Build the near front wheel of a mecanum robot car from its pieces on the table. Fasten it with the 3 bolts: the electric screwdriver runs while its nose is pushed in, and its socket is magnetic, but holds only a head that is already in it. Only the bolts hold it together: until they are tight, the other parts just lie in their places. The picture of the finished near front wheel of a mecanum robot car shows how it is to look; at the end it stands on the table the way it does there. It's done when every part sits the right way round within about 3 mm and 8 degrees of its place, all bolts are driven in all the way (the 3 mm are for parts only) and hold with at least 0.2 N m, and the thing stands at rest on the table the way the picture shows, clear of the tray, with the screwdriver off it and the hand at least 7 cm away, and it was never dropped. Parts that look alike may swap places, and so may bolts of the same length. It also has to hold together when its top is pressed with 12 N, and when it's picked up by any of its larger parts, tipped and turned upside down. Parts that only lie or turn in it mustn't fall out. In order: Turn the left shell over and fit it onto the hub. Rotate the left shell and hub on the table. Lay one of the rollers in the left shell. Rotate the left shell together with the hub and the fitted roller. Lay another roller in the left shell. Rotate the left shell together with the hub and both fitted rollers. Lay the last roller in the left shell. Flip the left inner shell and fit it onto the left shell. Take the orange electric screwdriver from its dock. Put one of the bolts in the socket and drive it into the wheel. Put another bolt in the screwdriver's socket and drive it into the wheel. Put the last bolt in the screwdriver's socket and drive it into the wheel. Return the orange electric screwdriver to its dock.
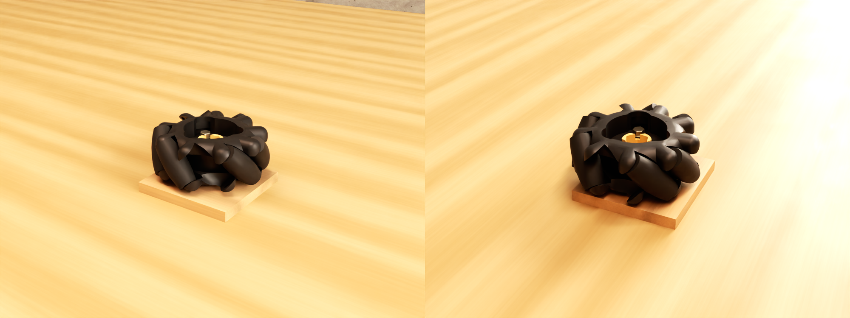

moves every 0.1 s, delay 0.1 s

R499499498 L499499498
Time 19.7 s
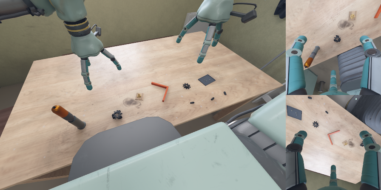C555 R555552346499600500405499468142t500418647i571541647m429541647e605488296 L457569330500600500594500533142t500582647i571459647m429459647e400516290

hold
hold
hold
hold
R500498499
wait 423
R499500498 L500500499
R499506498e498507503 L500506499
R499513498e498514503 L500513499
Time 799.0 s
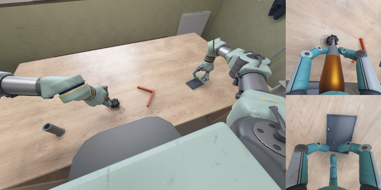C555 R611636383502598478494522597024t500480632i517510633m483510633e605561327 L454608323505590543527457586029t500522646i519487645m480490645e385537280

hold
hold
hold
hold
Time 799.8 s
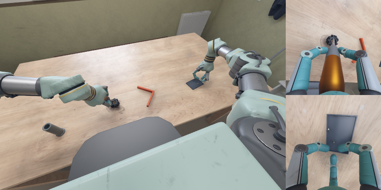C555 R611636383502598478494522597024t500480632i517510633m483510633e605561327 L454608323505590543527457586029t500522646i520487646m481490645e385537280

hold
hold
hold
hold
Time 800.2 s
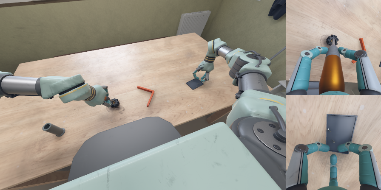C555 R611636383502598478494522597024t500480632i517510633m483510633e605561327 L454608323505590543527457586029t500522646i520487646m481490645e385537280

hold
hold
hold
Lm529514481
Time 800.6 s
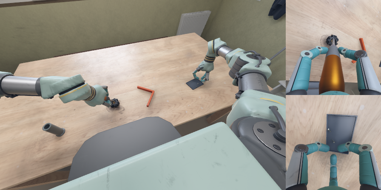C555 R611636383502598478494522597024t500480632i517510633m483510633e605561327 L454608323505590543527457586029t500522646i520487646m481490645e385537280

hold
hold
hold
hold
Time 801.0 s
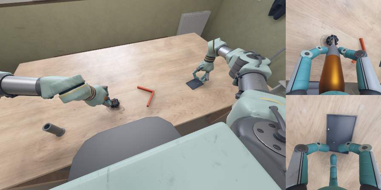C555 R611636383502598478494522597024t500480632i517510633m483510633e605561327 L454608323505590543527457586029t500522646i520487646m481489645e385537280

hold
Lm528515481
hold
hold
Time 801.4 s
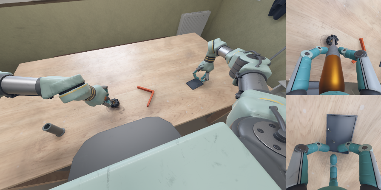C555 R611636383502598478494522597024t500480632i517510633m483510633e605561327 L454608323505590543527457586029t500522646i520487646m481489645e385537280

hold
hold
hold
hold
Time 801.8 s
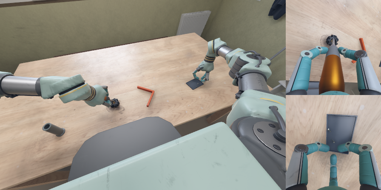C555 R611636383502598478494522597024t500480632i517510633m483510633e605561327 L454608323505590543527457586029t500522646i520487646m481489645e385537280

hold
hold
hold
hold
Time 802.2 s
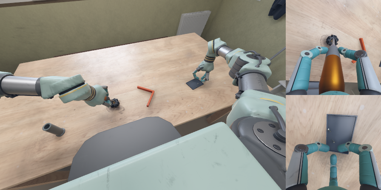C555 R611636383502598478494522597024t500480632i517510633m483510633e605561327 L454608323505590543527457586029t500522646i520487646m481489645e385537280

hold
hold
hold
hold
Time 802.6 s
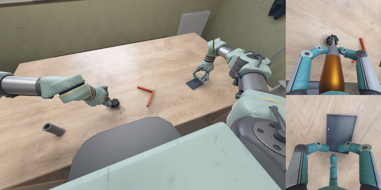C555 R611636383502598478494522597024t500480632i517510633m483510633e605561327 L454608323505590543527457586029t500522646i520487646m481489645e385537280

hold
hold
hold
hold
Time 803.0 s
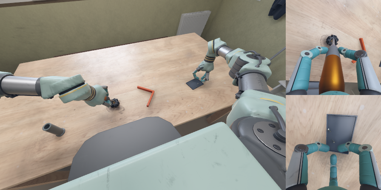C555 R611636383502598478494522597024t500480632i517510633m483510633e605561327 L454608323505590543527457586029t500522646i520487646m481489645e385537280

hold
hold
hold
hold
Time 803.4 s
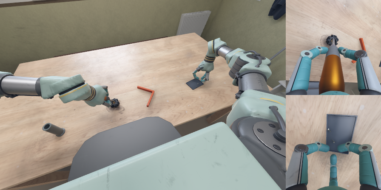C555 R611636383502598478494522597024t500480632i517510633m483510633e605561327 L454608323505590543527457586029t500522646i520487646m481489645e385537280

hold
hold
hold
hold
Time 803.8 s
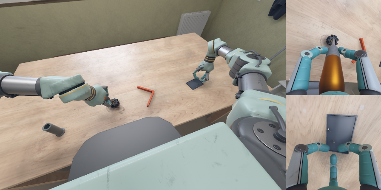C555 R611636383502598478494522597024t500480632i517510633m483510633e605561327 L454608323505590543527457586029t500522646i520487646m481489645e385537280

hold
Lm528515482
hold
hold
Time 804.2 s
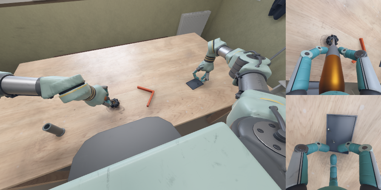C555 R611636383502598478494522597024t500480632i517510633m483510633e605561327 L454608323505590543527457586029t500522646i520487646m481489645e385537280

hold
hold
Li471519479
hold
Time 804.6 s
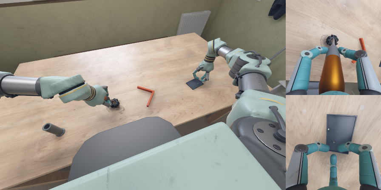C555 R611636383502598478494522597024t500480632i517510633m483510633e605561327 L454608323505590543527457586029t500522646i520487646m481490645e385537280

hold
hold
hold
hold
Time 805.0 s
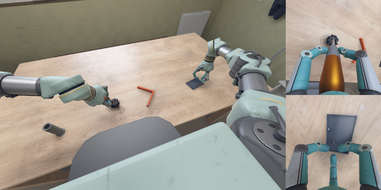C555 R611636383502598478494522597024t500480632i517510633m483510633e605561327 L454608323505590543527457586029t500522646i519487645m481490645e385537280

hold
hold
hold
hold
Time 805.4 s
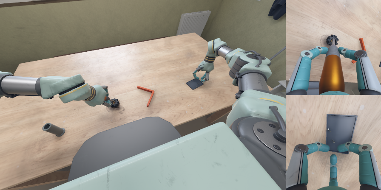C555 R611636383502598478494522597024t500480632i517510633m483510633e605561327 L454608323505590543527457586029t500522646i519487645m481490645e385537280

hold
hold
hold
hold
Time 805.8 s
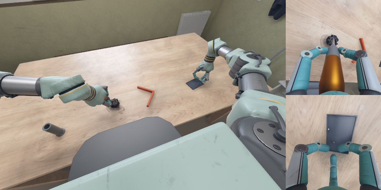C555 R611636383502598478494522597024t500480632i517510633m483510633e605561327 L454608323505590543527457586029t500522646i520487645m481490645e385537280

hold
Li472520479
hold
hold
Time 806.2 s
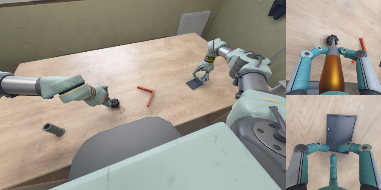C555 R611636383502598478494522597024t500480632i517510633m483510633e605561327 L454608323505590543527457586029t500522646i520487645m481490645e385537280

hold
hold
hold
hold
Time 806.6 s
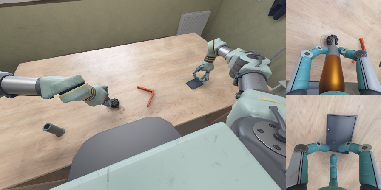C555 R611636383502598478494522597024t500480632i517510633m483510633e605561327 L454608323505590543527457586029t500522646i520487645m481490645e385537280

hold
hold
hold
hold
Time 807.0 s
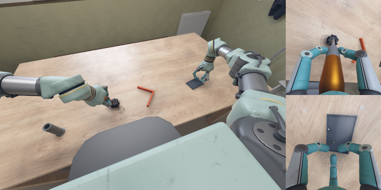C555 R611636383502598478494522597024t500480632i517510633m483510633e605561327 L454608323505590543527457586029t500522646i520487645m481490645e385537280

hold
hold
hold
hold
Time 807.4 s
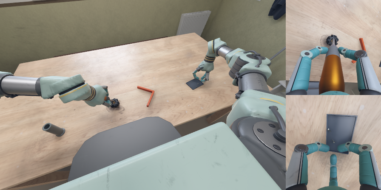C555 R611636383502598478494522597024t500480632i517510633m483510633e605561327 L454608323505590543527457586029t500522646i520487645m481490645e385537280

hold
hold
hold
hold
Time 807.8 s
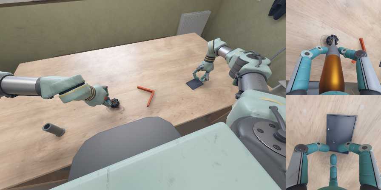C555 R611636383502598478494522597024t500480632i517510633m483510633e605561327 L454608323505590543527457586029t500522646i520487645m481490645e385537280

hold
hold
hold
hold
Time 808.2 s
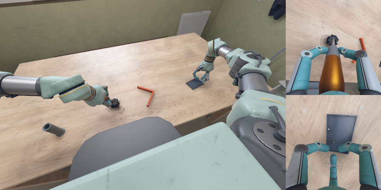C555 R611636383502598478494522597024t500480632i517510633m483510633e605561327 L454608323505590543527457586029t500522646i520487645m481490645e385537280

hold
hold
hold
hold
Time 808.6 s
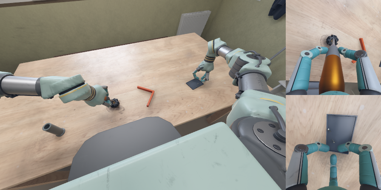C555 R611636383502598478494522597024t500480632i517510633m483510633e605561327 L454608323505590543527457586029t500522646i520487645m481490645e385537280

hold
hold
hold
hold
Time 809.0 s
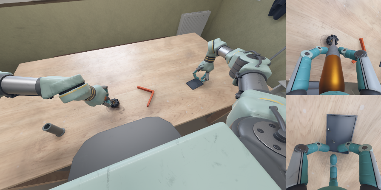C555 R611636383502598478494522597024t500480632i517510633m483510633e605561327 L454608323505590543527457586029t500522646i520487645m481490645e385537280

hold
Lt500475487
hold
hold
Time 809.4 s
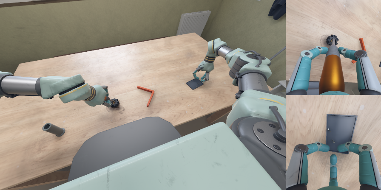C555 R611636383502598478494522597024t500480632i517510633m483510633e605561327 L454608323505590543527457586029t500522646i520487645m481490645e385537280

hold
hold
hold
hold
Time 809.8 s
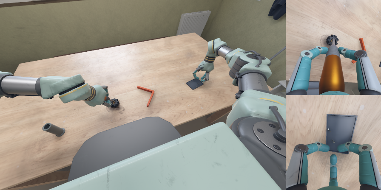C555 R611636383502598478494522597024t500480632i517510633m483510633e605561327 L454608323505590543527457586029t500522646i520487645m481490645e385537280

hold
hold
hold
hold
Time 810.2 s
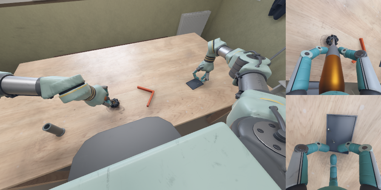C555 R611636383502598478494522597024t500480632i517510633m483510633e605561327 L454608323505590543527457586029t500522646i520487645m481490645e385537280

R499499497501501500500t500505500i496497500m504497500
R498502495501504500500 L499500498
R497506491503509500500t500505500i496497500m504497500 L499498498
R495510487504514500500t500502500i498499500m502499500 L499497497
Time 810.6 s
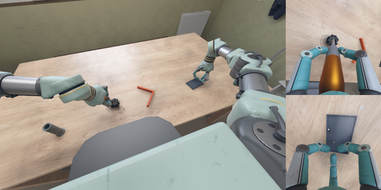C555 R611636383501598479495521598018t500484632i515508633m485508633e606562326 L454608323505590543527457586029t500522646i520487645m481490645e385537280

R495511486505515500500t500503498i494497496m506497496 L499494496
R495509487505513500500t500508494i488493491m512493491 L499490493
R497505490504509500500t500512492i483491487m517491487 L499485494499499500500
R498502494502505500500t500509494i488493491m512493491 L501481496498499499500
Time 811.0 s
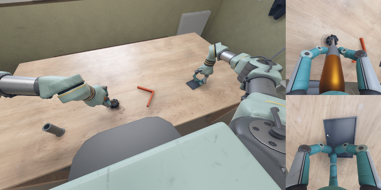C555 R610640379499599483511517598006t500488630i509505630m491505629e613563320 L453607321505591542526458587029t500522646i520487646m481489645e385536280

Rt500496504i504503505m495503505 L506477503495497497500
L512474512490495494500
Rt500496504 L519471523486493492500
Ri503502502 L525468530482492489500
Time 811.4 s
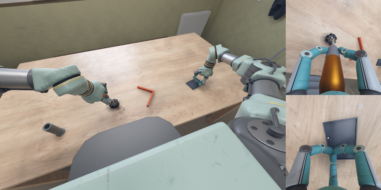C555 R610641378498599485515515598004t500489631i508504631m492504630e615563319 L455601322506592538523462590029t500522646i520487646m481489645e386532280

Rm499501501 L528467533481491488500m527515482
R499498498 L528467533481491488500
L524471529484492489500
L518477522488494491500
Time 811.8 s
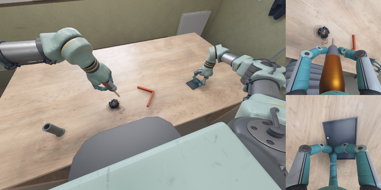C555 R610641378498599485515515598009t500487633i511506633m489506633e615563319 L464592332515597518510480598029t500522646i520487646m481489645e394529287

L511484513492496494500i471520479
L506491505
L502495501
hold
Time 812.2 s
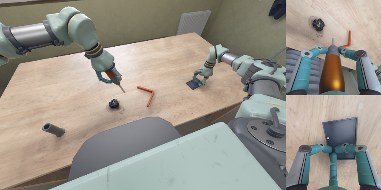C555 R609641378498599485515515598009t500487633i511506633m489506633e615563318 L469586338522597508503492600029t500522646i520487646m481489645e399529291

hold
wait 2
R499499498 L499498498
R499501498
R499503498
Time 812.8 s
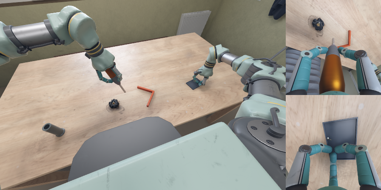C555 R609641378498599485515515598009t500487633i511506633m489506633e615563318 L469586339522597508503492600029t500522646i520487646m481489645e400529291

R499504498
R500505498
R500505498
R499504498
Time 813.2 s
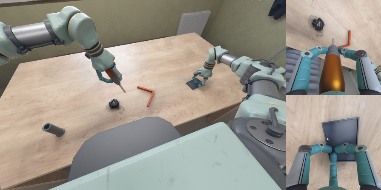C555 R610643378498599485515515598009t500487633i511506633m489506633e615564318 L469586338522597508503492600029t500522646i520487646m481489645e400529291

R499504499 Li471520478
R499503499
R499498498 Lm527516482
hold
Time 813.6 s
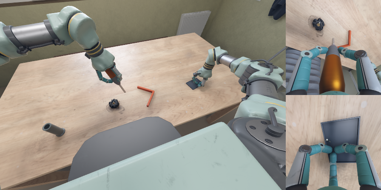C555 R610644378498599485515515598008t500488632i511506632m489506632e614565319 L469586339522597508503491600029t500522646i520487646m481489645e400529291

hold
Lm527515482
Rm500501501
hold
hold
